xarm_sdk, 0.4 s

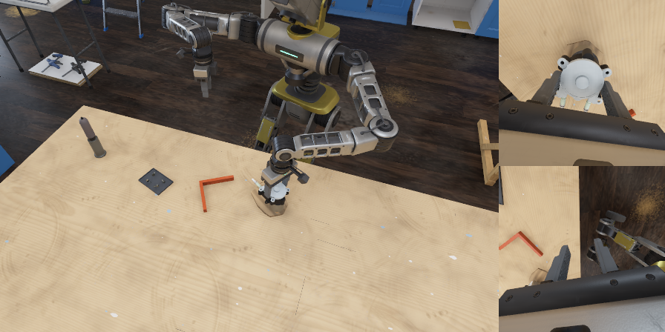R 340 -206 248, 0 0 -100, -87 -49 0, 40. L 475 204 107, -1 -6 -100, 97 -26 1, 66. Base. Camera 1054 530 1002, -52 -39 -76, -60 80 -1
right.set_servo_cartesian([340.0, -205.7, 248.0, 180.0, 0.1, -60.4])
right.set_gripper_position(312)
left.set_servo_cartesian([475.1, 204.4, 106.6, 179.6, 3.5, 75.0])
left.set_gripper_position(510)
base.move(0.0, 0.0, 0.0)

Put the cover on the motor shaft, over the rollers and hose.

right.set_servo_cartesian([340.1, -205.9, 247.9, 180.0, 0.2, -60.4])
left.set_servo_cartesian([474.4, 203.4, 103.0, 179.5, 4.1, 74.9])
left.set_gripper_position(444)
